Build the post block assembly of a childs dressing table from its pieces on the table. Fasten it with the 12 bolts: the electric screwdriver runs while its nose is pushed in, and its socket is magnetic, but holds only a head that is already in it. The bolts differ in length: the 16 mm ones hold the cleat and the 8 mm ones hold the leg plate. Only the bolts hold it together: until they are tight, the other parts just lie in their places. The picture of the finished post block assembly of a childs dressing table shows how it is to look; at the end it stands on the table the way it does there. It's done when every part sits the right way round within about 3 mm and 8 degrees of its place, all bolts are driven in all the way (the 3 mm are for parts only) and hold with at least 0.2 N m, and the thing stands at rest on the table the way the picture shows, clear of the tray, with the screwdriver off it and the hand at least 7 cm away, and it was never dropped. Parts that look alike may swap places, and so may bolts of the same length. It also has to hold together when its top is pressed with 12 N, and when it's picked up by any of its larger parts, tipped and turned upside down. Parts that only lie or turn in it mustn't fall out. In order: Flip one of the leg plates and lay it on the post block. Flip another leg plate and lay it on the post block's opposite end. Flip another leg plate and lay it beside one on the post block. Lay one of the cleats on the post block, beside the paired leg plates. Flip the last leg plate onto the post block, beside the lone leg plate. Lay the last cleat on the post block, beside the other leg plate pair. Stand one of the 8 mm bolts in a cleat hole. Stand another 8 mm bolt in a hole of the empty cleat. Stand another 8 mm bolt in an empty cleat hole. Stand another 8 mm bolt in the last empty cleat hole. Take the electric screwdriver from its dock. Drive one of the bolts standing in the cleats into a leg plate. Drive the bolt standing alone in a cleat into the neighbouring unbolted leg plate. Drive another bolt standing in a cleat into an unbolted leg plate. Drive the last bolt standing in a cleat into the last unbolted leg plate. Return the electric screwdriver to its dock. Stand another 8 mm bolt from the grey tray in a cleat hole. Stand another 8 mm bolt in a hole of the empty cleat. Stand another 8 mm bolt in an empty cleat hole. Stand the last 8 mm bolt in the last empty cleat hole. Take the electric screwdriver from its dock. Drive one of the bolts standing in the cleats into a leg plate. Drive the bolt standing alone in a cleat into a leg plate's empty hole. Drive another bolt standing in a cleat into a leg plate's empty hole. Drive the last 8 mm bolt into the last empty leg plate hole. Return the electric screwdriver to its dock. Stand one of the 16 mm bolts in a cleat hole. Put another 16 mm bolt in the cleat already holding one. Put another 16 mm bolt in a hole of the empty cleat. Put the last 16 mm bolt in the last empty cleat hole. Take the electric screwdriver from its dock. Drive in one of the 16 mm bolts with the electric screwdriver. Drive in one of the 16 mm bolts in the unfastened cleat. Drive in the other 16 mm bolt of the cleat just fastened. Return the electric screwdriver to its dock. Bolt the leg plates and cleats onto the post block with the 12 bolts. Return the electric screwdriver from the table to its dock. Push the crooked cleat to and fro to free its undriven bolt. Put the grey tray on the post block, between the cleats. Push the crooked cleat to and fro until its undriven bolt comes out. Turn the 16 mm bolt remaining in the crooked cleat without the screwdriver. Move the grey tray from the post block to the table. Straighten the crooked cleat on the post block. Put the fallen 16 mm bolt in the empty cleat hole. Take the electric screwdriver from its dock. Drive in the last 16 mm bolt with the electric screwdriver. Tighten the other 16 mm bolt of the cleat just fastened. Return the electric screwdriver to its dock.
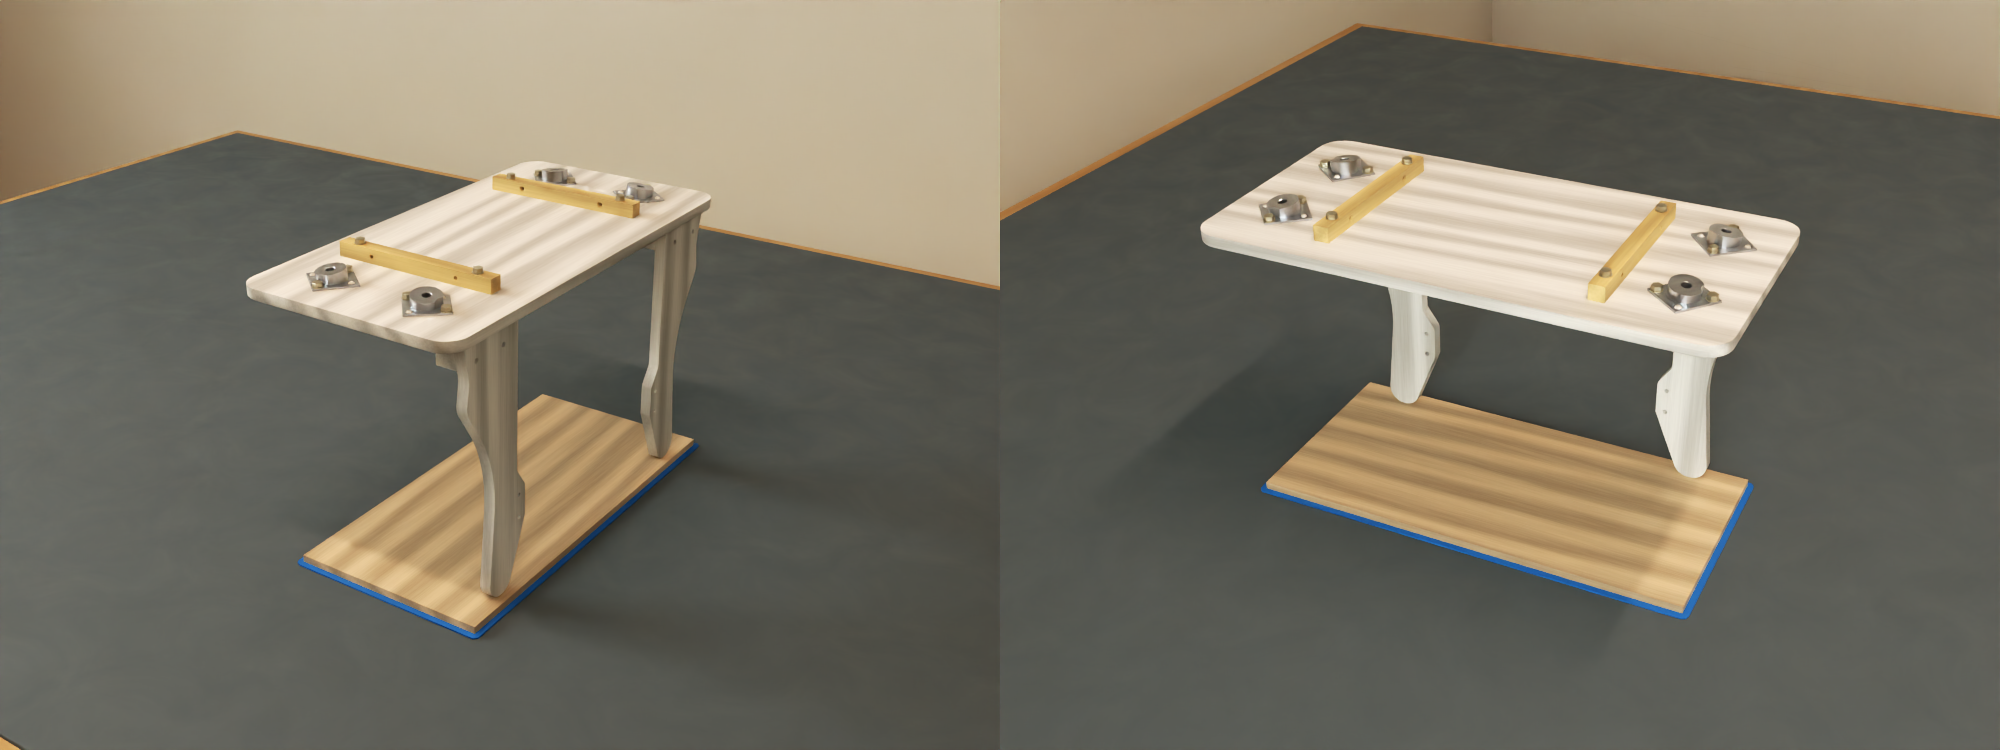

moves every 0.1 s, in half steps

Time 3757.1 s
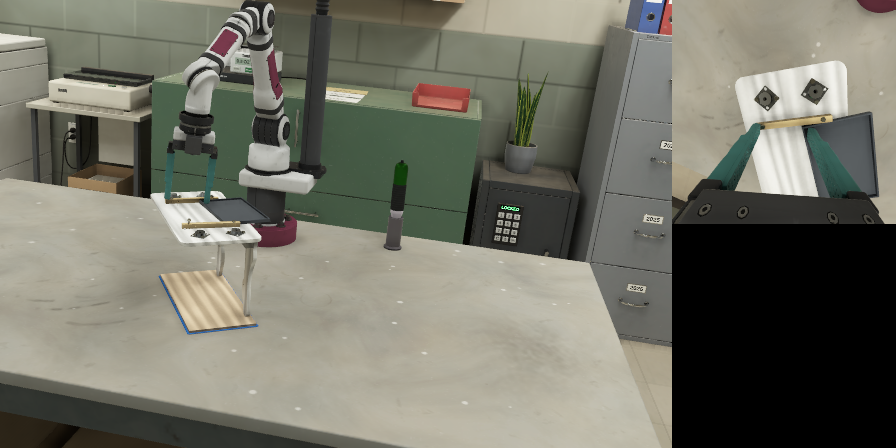C519 R431616617492600500598508517068

hold
hold
hold
hold
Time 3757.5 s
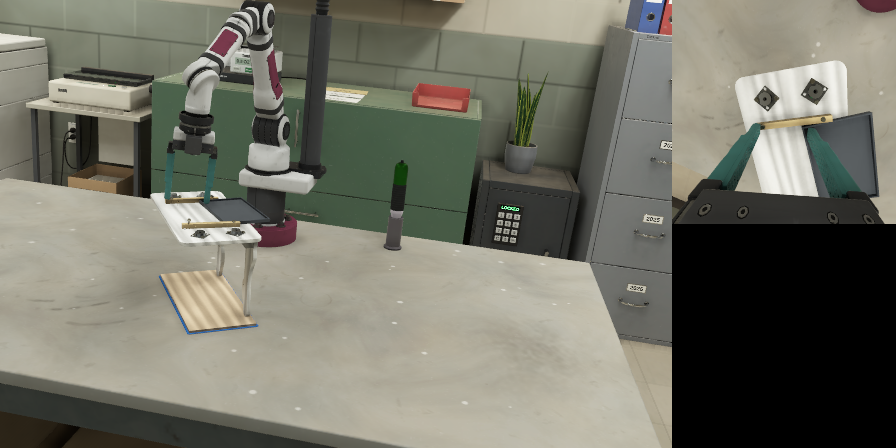C519 R431616617492600500598508516068

hold
hold
hold
hold
